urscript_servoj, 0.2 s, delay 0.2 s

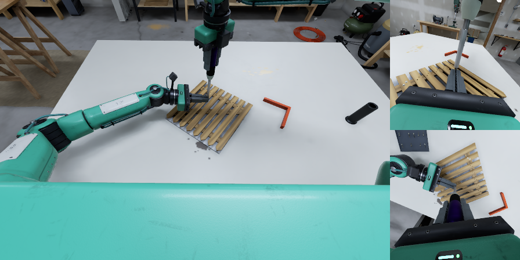R joints 115 22 -108 94 -68 80 28, 581 -50 275, 0 0 -100, 64 -77 0, 29. L joints 53 35 -74 95 -43 28 -81, 580 -41 106, 9 -98 -17, -100 -9 0, 2. Torso joints 585. Base. Camera 124 1 600, 52 0 -86, 1 -100 0
servoj([2.0031, 0.3797, -1.8838, 1.6492, -1.1840, 1.4040, 0.4802]) # right
rq_move(187) # right
servoj([0.9176, 0.6074, -1.2968, 1.6551, -0.7528, 0.4947, -1.4130]) # left
rq_move(251) # left
set_torso([0.585])
set_base([0.000, 0.000, 0.0000])

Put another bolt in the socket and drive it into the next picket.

servoj([1.9942, 0.3812, -1.8886, 1.6534, -1.1936, 1.3950, 0.4827]) # right
rq_move(255) # right
rq_move(255) # left
set_base([0.000, 0.000, 0.0002])
